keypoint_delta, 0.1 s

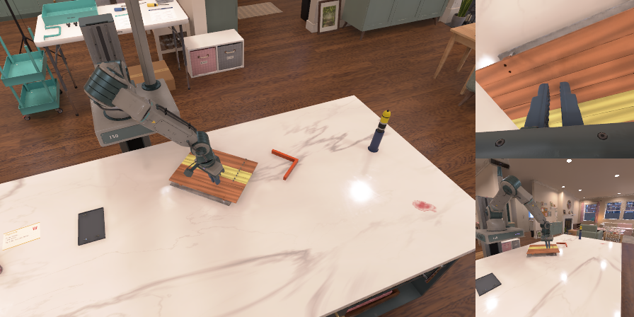R -101 971 856, 19 98 9, -74 8 66, 12. Base. Camera 1047, -1 70 71, 100 1 0

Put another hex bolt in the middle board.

R458501499474504474476503476 B500500500
